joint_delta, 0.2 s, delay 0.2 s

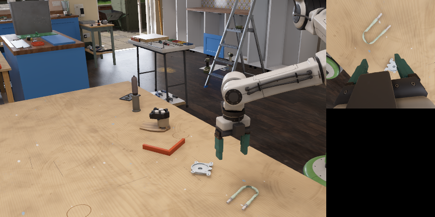R joints -62 82 111 101 -78 -71 -121, 742 74 129, 0 -1 -100, 98 -20 0, 78. Torso joints 488. Base. Camera 1373 788 645, -45 -82 -36, -87 49 -4

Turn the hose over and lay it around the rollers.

R458501512455490517555500 T499 B500500500
